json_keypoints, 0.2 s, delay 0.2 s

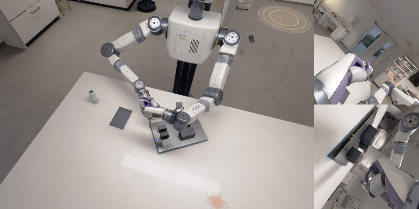R 572 -86 887, 97 17 -19, -18 98 -6, 0, tips 18 41 106, 19 54 107, 7 44 67, -10 41 59, -21 41 54. L 571 -131 1091, -69 -72 -2, -72 69 -11, 0, tips 36 -65 102, 20 -37 69, 5 -35 69, -9 -30 67, -21 -28 66. Base. Camera 1045 81 1784, -54 -16 -83, -30 95 2
{"right": {"points": [455.7, -106.3, 910.4, 573.5, -96.3, 887.9, 570.0, -76.6, 886.8], "thumb": [18.1, 40.9, 105.9], "index": [18.9, 53.9, 107.4], "middle": [6.6, 43.8, 67.0], "ring": [-9.7, 41.4, 59.2], "little": [-21.2, 40.7, 53.8]}, "left": {"points": [654.0, -44.8, 1093.8, 563.8, -124.5, 1090.2, 578.1, -138.3, 1092.4], "thumb": [35.8, -65.2, 101.7], "index": [20.0, -37.2, 68.9], "middle": [5.5, -35.2, 69.3], "ring": [-8.7, -30.0, 66.9], "little": [-20.7, -28.3, 66.0]}, "base": [0.0, 0.0, 0.000]}

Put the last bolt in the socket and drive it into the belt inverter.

{"right": {"points": [463.8, -104.4, 906.3, 581.7, -94.4, 883.9, 578.1, -74.7, 882.8], "thumb": [18.6, 42.9, 104.9], "index": [19.0, 51.7, 106.2], "middle": [6.5, 43.9, 67.2], "ring": [-9.7, 41.4, 59.1], "little": [-21.7, 40.6, 53.2]}, "left": {"points": [653.6, -44.7, 1095.4, 563.4, -124.4, 1090.9, 577.7, -138.2, 1093.0], "thumb": [33.8, -68.2, 100.0], "index": [20.5, -44.2, 56.9], "middle": [5.3, -42.3, 57.4], "ring": [-10.1, -42.9, 50.9], "little": [-22.0, -40.4, 46.2]}}
